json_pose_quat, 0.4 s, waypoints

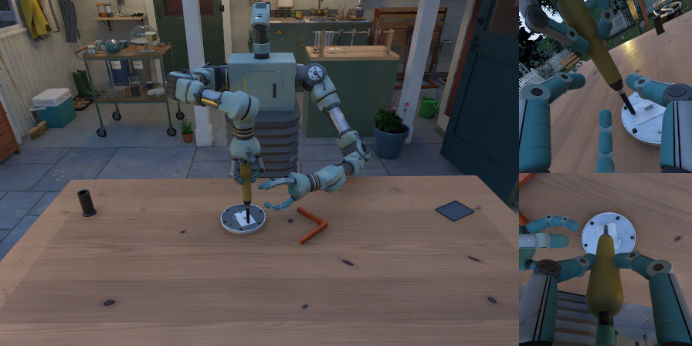R 580 -54 961, -4 0 -100, -26 -97 1, 22, tips 0 -20 145, 17 9 145, -16 9 146. L 569 9 898, 34 -94 0, -94 -34 0, 58, tips 0 37 147, 32 -18 147, -32 -19 147. Base. Camera 1532 -4 1545, -86 -1 -51, 0 100 -1
{"right": {"position": [0.580, -0.054, 0.961], "rotation": [0.001, 0.991, -0.129, -0.020], "gripper": 0.022, "thumb": [0.000, -0.020, 0.145], "index": [0.017, 0.009, 0.145], "middle": [-0.016, 0.009, 0.146]}, "left": {"position": [0.569, 0.009, 0.898], "rotation": [0.408, 0.579, -0.407, 0.577], "gripper": 0.058, "thumb": [0.000, 0.037, 0.147], "index": [0.032, -0.018, 0.147], "middle": [-0.032, -0.019, 0.147]}, "base": [0.000, 0.000, 0.000]}

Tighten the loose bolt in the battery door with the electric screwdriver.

{"right": {"position": [0.580, -0.054, 0.960], "gripper": 0.007, "thumb": [0.002, 0.009, 0.127], "index": [-0.015, -0.014, 0.119], "middle": [0.012, -0.008, 0.126]}, "left": {"index": [0.033, -0.019, 0.146], "middle": [-0.033, -0.019, 0.147]}}
